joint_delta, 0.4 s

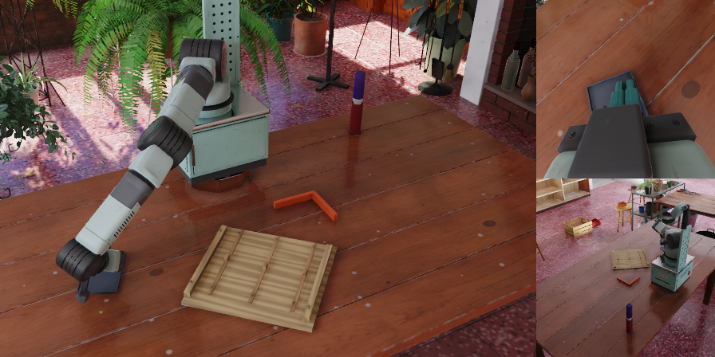R joints 34 95 -46 44 33 103 152, 265 -405 21, -62 48 -61, 62 79 -1, 6. Camera 1553 -698 1068, -73 42 -54, 48 88 2

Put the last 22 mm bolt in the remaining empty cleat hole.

R479473500549497481483494
